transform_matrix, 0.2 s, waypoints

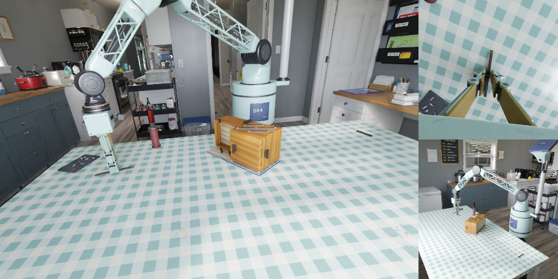R 568 -776 26, 0 0 -100, 97 26 0, 20. Base. Camera 1327 -423 430, -92 7 -39, 10 99 -6
matrix: -0.256 0.967 0.000 0.568 0.967 0.256 0.001 -0.776 0.001 0.000 -1.000 0.026; gripper: 0.020
base: 0.000 0.000 0.000

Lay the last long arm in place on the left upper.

matrix: -0.257 0.967 0.001 0.568 0.967 0.257 -0.001 -0.776 -0.001 0.001 -1.000 0.024
